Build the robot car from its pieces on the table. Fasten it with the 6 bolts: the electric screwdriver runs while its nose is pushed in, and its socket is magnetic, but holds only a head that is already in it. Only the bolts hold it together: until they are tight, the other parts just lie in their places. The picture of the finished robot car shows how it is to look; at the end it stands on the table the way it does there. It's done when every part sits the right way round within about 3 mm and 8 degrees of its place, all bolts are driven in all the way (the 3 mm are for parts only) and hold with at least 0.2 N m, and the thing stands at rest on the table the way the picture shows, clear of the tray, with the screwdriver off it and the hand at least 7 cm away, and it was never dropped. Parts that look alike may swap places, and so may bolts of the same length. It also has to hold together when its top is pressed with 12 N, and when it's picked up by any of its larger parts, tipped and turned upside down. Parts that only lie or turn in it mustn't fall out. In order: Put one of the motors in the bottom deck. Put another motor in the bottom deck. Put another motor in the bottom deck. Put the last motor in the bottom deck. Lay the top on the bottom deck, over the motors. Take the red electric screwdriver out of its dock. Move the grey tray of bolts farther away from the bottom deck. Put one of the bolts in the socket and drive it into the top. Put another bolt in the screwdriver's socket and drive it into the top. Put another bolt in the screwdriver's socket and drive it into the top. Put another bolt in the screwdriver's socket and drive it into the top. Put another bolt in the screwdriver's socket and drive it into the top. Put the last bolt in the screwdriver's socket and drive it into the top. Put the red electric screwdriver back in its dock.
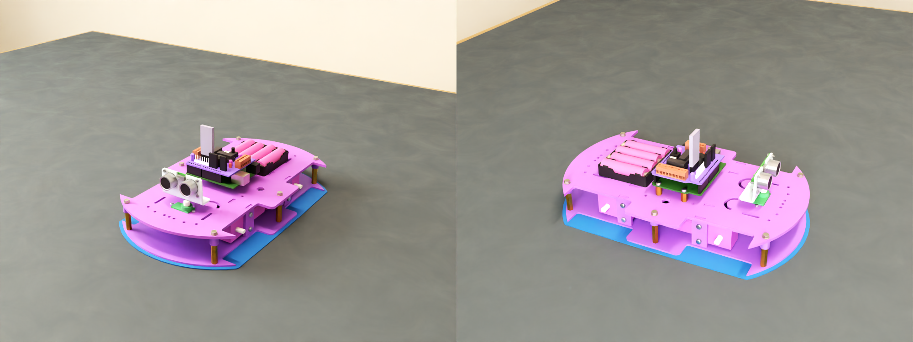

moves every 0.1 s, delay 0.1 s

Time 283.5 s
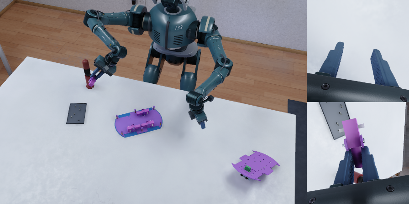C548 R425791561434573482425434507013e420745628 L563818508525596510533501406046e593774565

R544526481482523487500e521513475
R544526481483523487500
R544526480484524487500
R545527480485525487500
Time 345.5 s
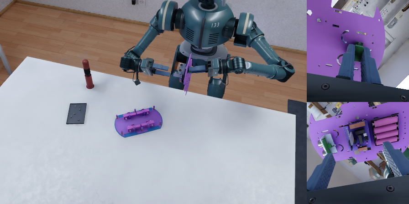C548 R522759543594502465516587546079e471805618 L546743526401517503484414451012e663765546

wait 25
R502500499500500500481
R510500495500499500500
R518501492501498500500
R520500492
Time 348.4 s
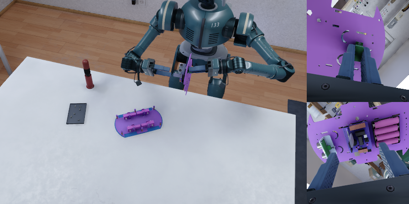C548 R524759541594502466515587546062e471805617 L546743526402517503484414451012e663765546

R519500494
R519500495 L500499500
R519500495
R519500495
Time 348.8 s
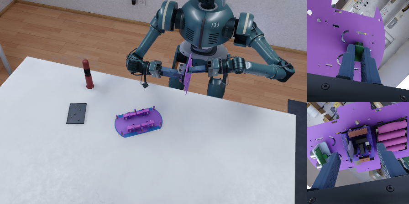C548 R533760539594502467515587547060e475805613 L546743526402517503484414451012e663765546

R517500495
R514500496
R510500497
R505500499
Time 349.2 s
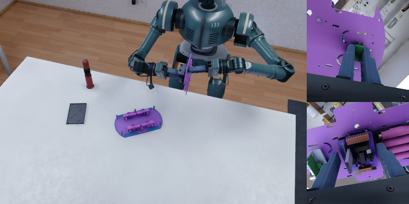C548 R539760537594502467515587547060e478805610 L546743526401517503484414451012e663765546

hold
hold
R500500500500499500460
R500500500500499500460
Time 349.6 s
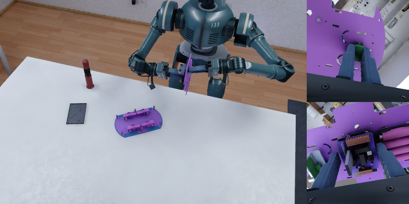C548 R540760536594502467515587547060e478805610 L546743526402517503483414451012e663765546

R500500500500500500460
R500500500500500500490
R500500500500500500490
R500499500500500500490
hold
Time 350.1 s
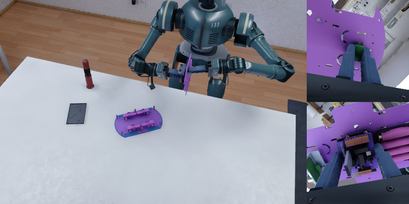C548 R540760536595502468514587547053e478805609 L546743526401517503484414451012e663765546

hold
R500500500
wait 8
L500500500500500500519
hold
hold
hold
hold
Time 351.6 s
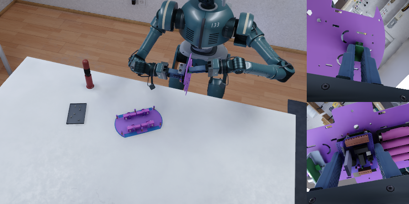C548 R540760536595502468514587547053e478805609 L546743526401517503484414451012e663765546

hold
hold
hold
L503500500500500500540
